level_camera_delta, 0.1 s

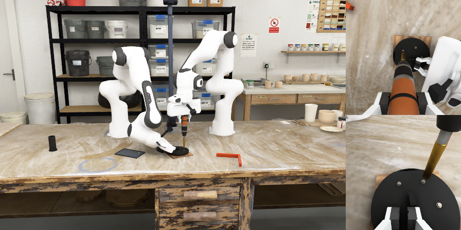R -2 582 1588, 83 47 30, 35 0 -94, 10. L 64 416 1575, 0 100 0, -89 0 -47, 32. Camera 618, 0 24 97, 100 0 0

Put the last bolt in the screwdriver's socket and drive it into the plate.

R500502501500500500501 L500496499500500500468
